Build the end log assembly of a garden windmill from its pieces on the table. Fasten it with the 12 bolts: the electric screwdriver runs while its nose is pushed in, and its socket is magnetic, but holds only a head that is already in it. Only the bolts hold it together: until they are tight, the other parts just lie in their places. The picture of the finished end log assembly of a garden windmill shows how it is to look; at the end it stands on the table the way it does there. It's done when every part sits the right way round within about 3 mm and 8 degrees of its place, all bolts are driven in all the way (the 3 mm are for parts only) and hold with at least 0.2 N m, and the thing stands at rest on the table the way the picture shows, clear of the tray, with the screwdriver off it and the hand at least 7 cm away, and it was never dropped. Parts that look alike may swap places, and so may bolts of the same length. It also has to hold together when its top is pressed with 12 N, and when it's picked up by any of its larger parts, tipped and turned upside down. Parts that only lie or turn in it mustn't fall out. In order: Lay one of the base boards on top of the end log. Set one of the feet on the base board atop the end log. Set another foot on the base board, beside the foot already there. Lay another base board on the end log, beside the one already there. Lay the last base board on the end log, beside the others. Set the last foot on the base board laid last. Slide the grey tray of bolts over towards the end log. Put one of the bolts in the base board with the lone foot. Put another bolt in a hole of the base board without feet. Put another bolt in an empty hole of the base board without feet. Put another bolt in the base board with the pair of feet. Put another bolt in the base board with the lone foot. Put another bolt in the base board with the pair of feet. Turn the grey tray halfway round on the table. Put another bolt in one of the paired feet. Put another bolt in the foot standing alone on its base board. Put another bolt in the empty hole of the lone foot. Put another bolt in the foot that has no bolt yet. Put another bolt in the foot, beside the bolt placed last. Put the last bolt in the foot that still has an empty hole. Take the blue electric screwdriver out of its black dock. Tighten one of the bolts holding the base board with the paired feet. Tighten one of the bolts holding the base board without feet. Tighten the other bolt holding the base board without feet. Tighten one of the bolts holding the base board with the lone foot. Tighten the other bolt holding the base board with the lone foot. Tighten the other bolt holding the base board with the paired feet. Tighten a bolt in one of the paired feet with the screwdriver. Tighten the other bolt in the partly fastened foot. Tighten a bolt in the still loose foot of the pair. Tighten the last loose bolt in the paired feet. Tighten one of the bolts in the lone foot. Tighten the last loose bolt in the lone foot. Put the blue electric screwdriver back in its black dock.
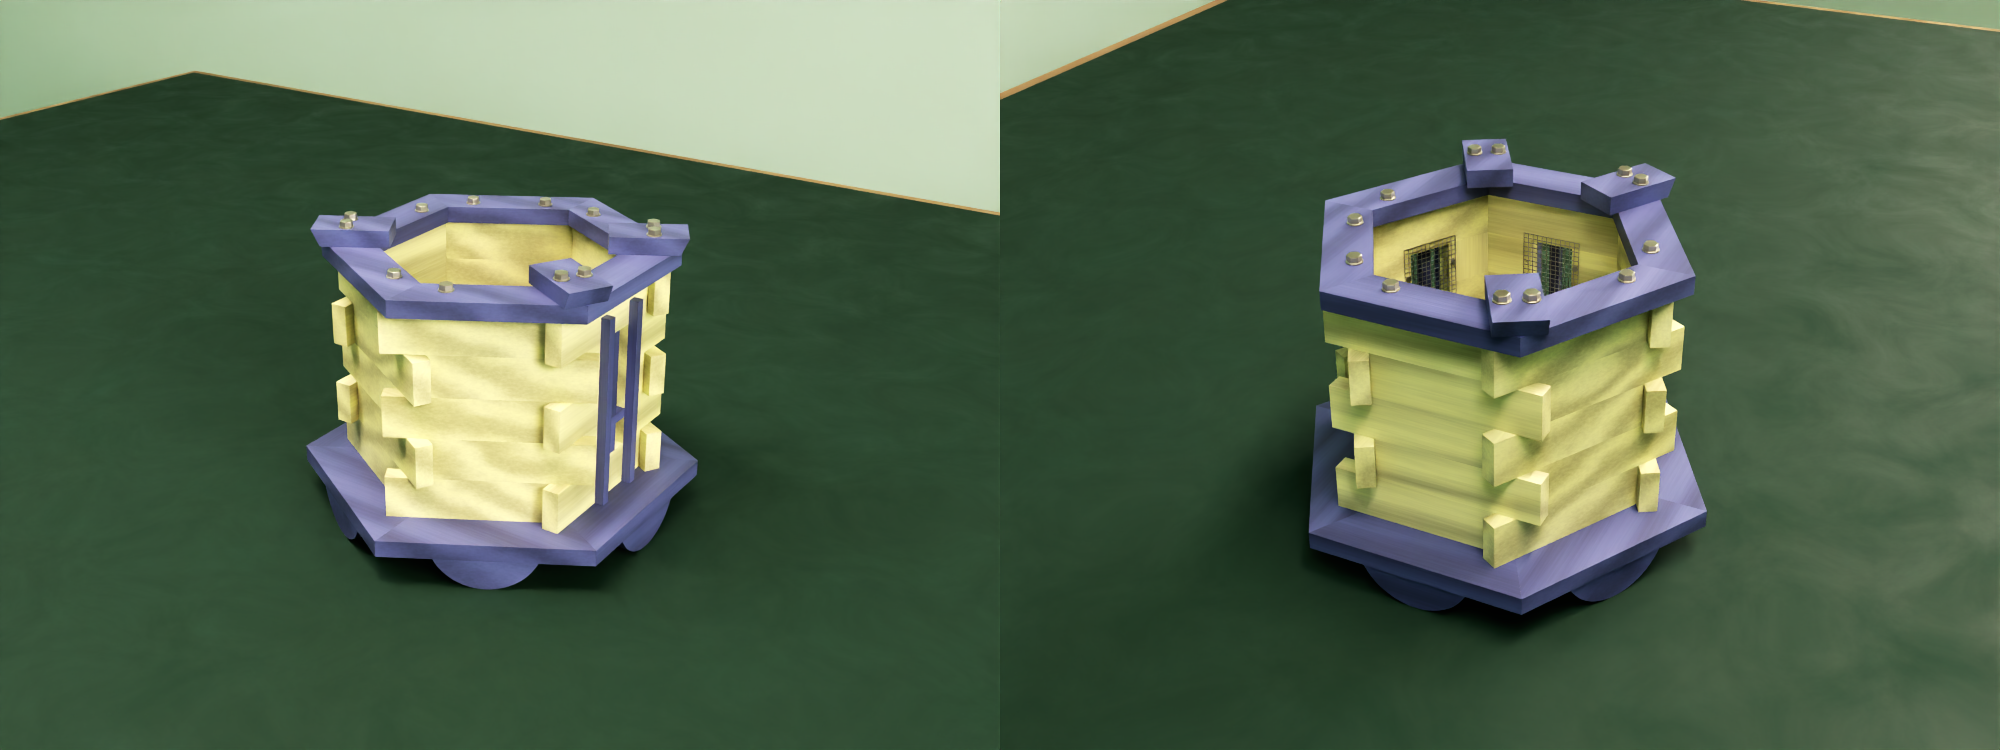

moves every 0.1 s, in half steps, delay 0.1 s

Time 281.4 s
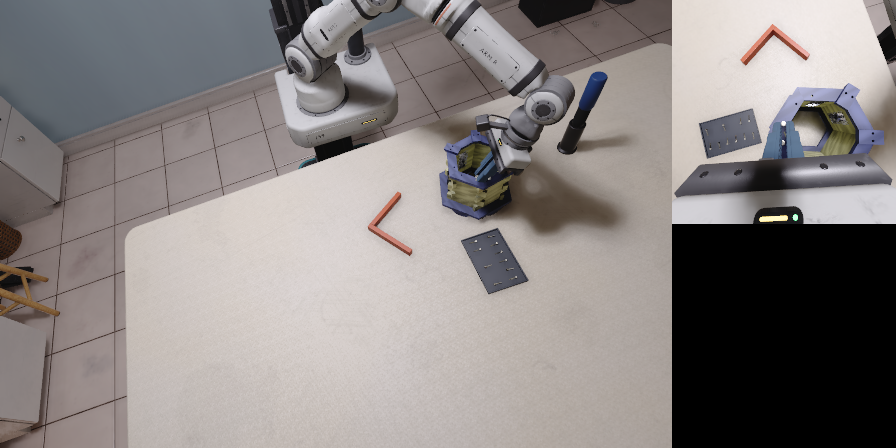C558 R548699389458591500493497600006e508610447

hold
hold
hold
hold
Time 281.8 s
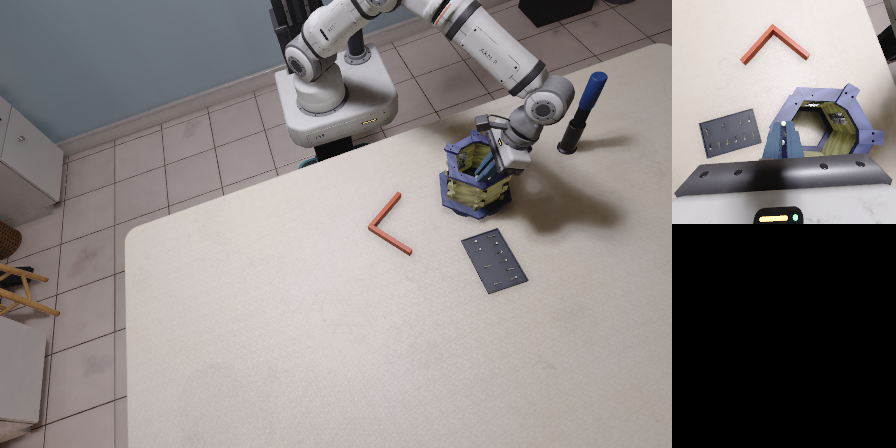C558 R548699389458591500493497600006e508610447

hold
hold
R499498502
hold
hold
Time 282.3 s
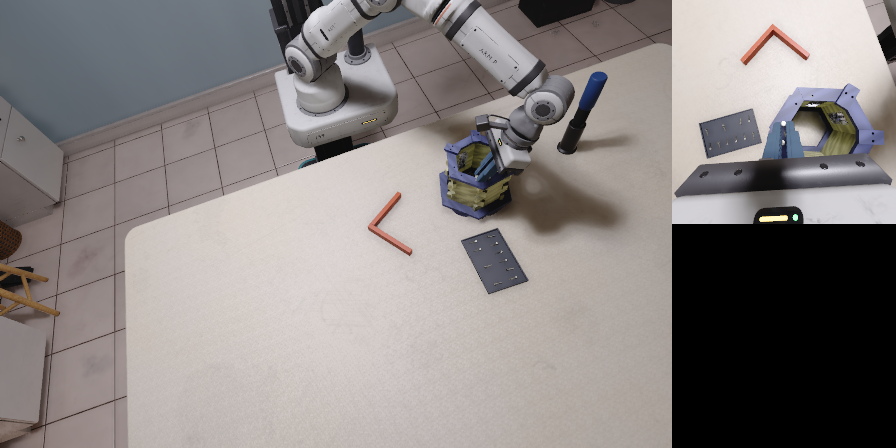C558 R548699389458591500493497600006e508610447

hold
R500502500
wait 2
R502502501
hold
R502502501
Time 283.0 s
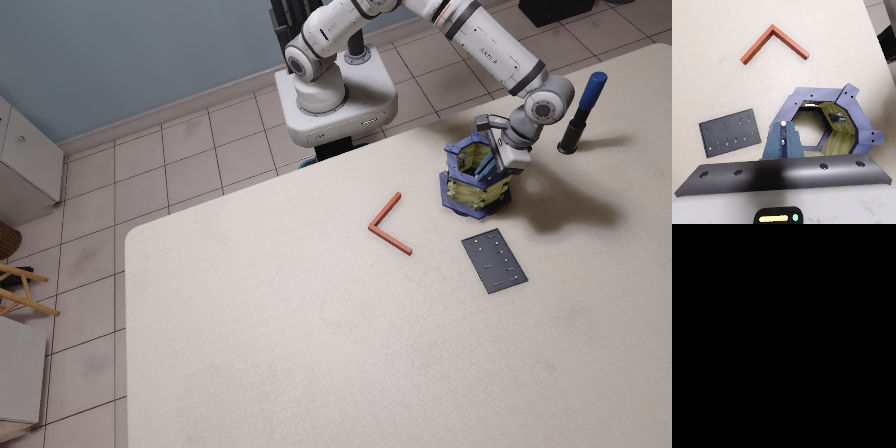C558 R548699389458591500493497600006e508610447

hold
R500500500
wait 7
R500502500
R497504501
R497504501
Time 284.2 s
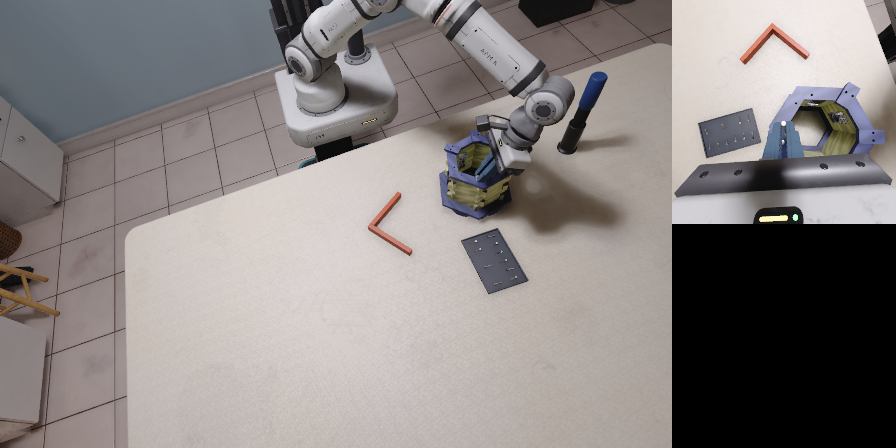C558 R548700389458591500493497600006e508610447

R500502500500500500514
R500502500500500500506
hold
hold
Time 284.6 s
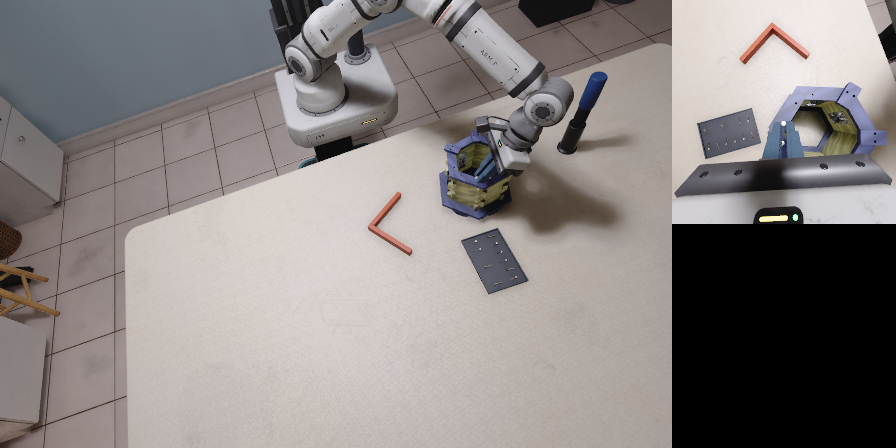C558 R548700390458591500493497600012e508610447

hold
hold
hold
hold
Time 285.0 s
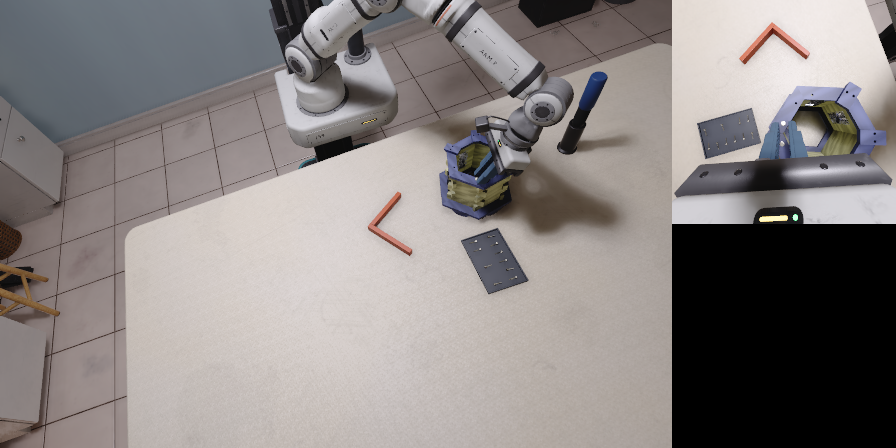C558 R548700390458591500493497600012e508610447

hold
hold
hold
hold
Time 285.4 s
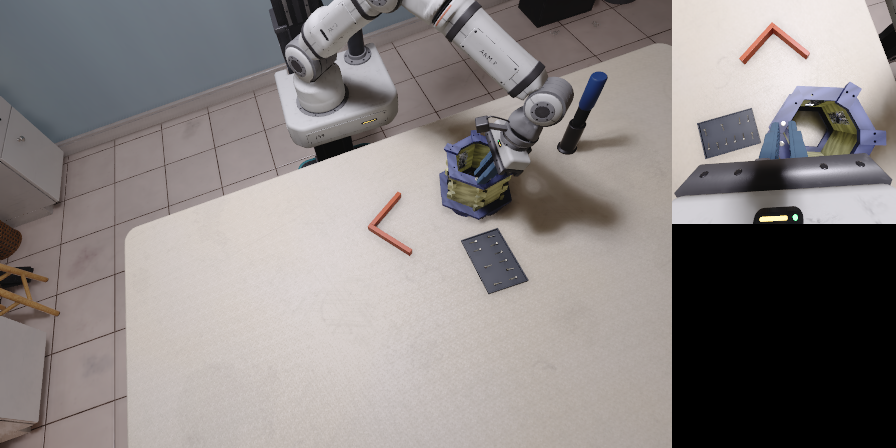C558 R548700390458591500493497600012e508610447

hold
hold
R500498500
R500492500
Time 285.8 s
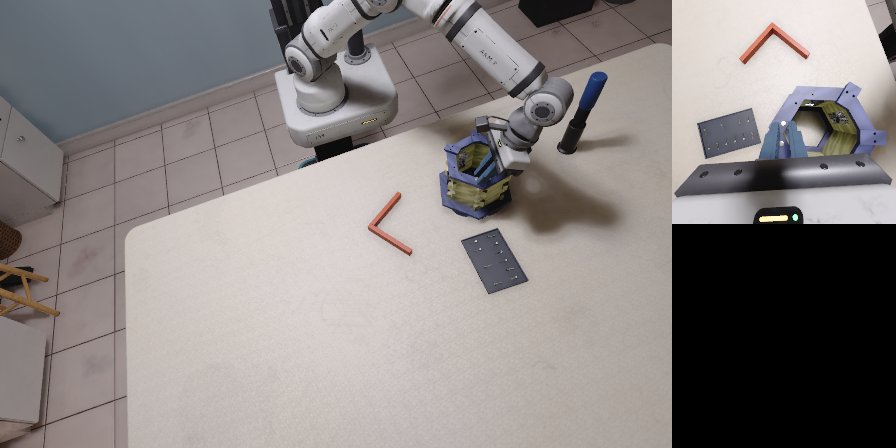C558 R548700390458591500493497600012e508610447

R499484497501500498500
R498476490501500494500
R497470476502498483500
R494468463505498473500
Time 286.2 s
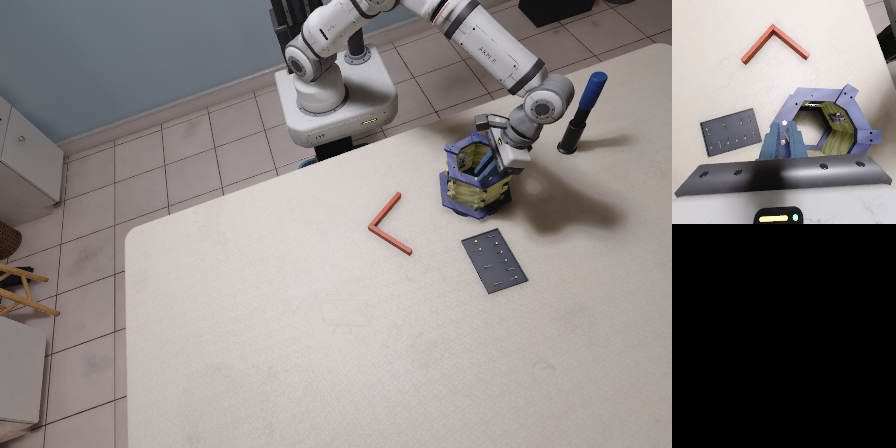C558 R548697388461592500493497600012e505608447

R494480450509496462500
R497496440510494451500
R496520437509494444500
R496540437509494439500
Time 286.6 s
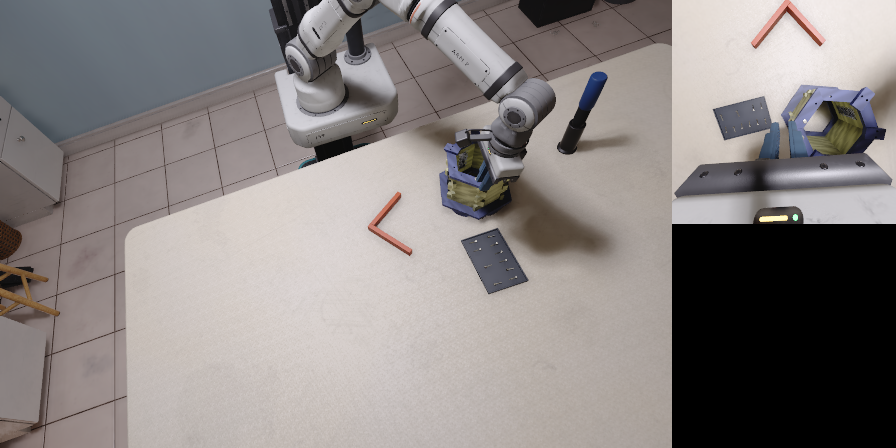C558 R547694377491599505488494599012e495605441

R497558440511494440500
R498572443511494440500
R499578445510494438500
R496576446510494438500
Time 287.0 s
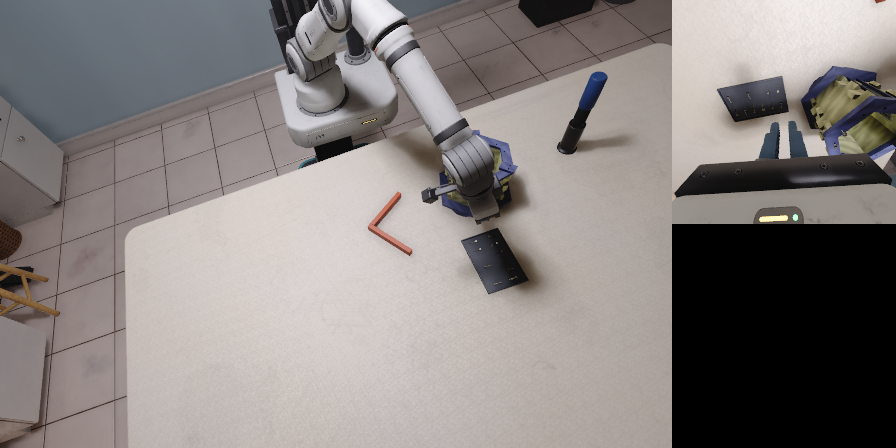C558 R547708364534593513480494598012e487611428

R496572446509496439500
R497566449510496442500
R496558455509496448500
R496546464507496456500
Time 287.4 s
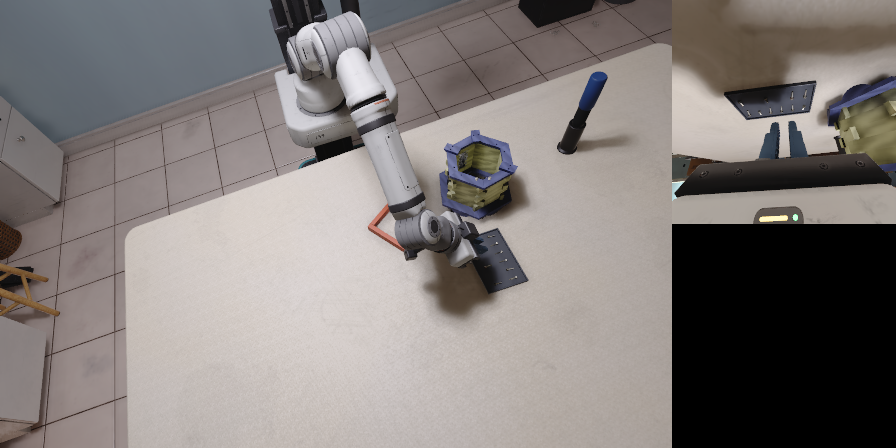C558 R546723352568570521474497597012e480629412

R497532476504496471500
R497520487503498481500
R500508496
hold
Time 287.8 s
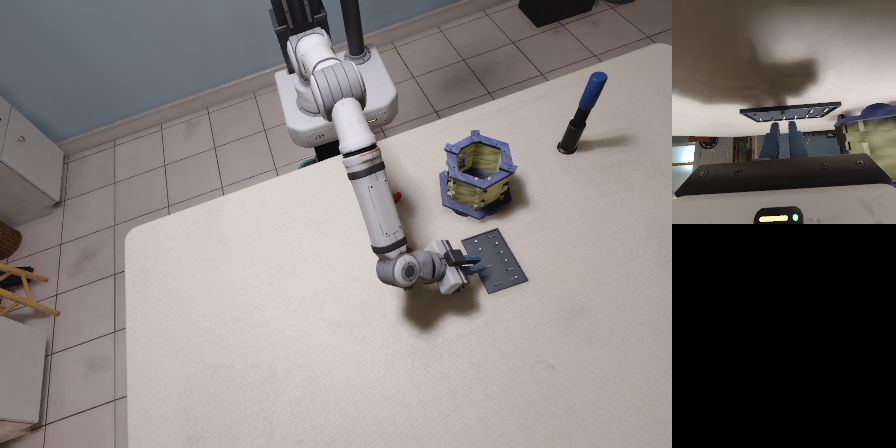C558 R546729348580555524472499596012e478640406

hold
hold
hold
hold
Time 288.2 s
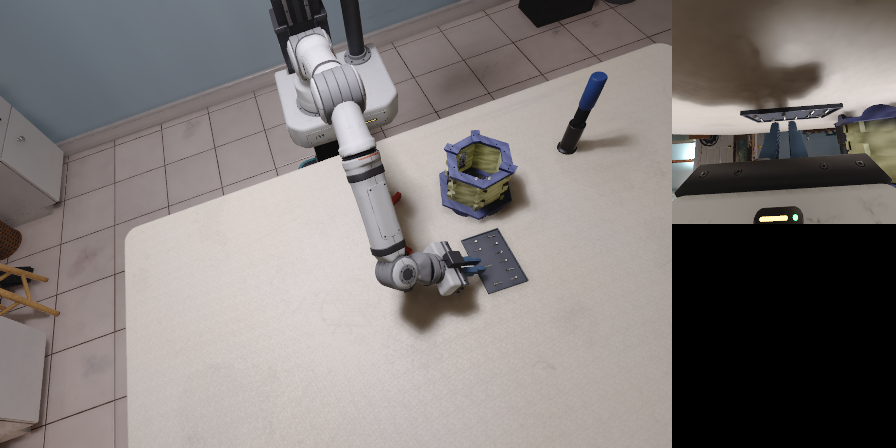C558 R546729348580554524472499596012e478640406

hold
hold
hold
hold
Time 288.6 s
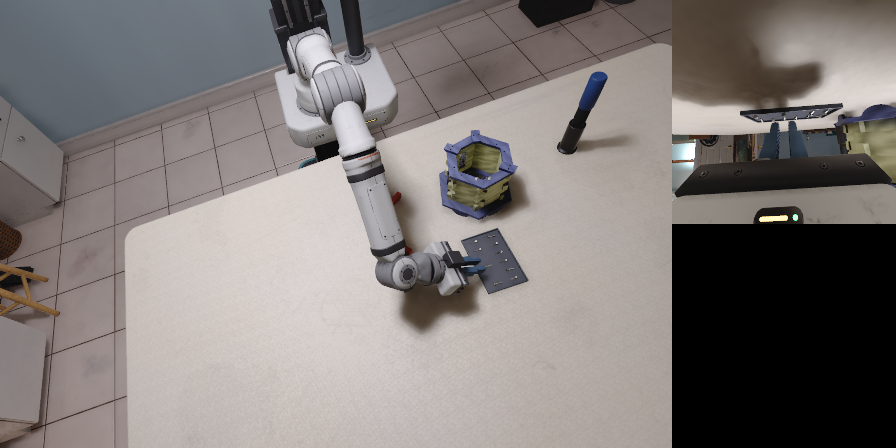C558 R546729348580555524472499596012e478640406

hold
hold
hold
hold
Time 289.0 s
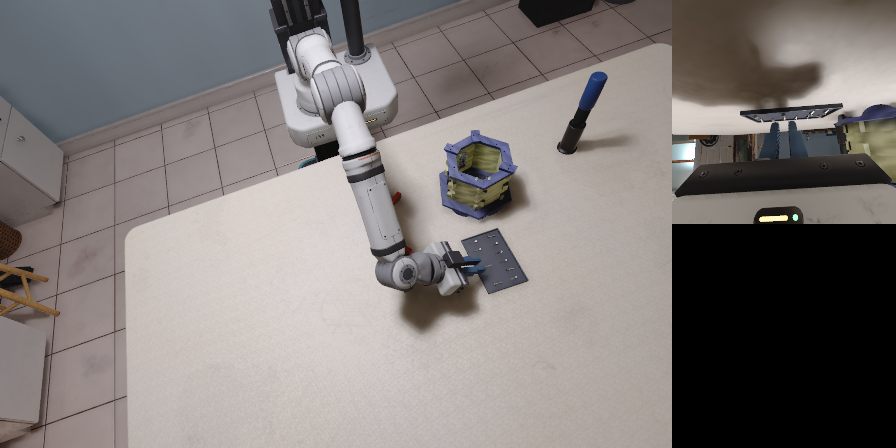C558 R546729348580555524472499596012e478640406

hold
hold
hold
hold
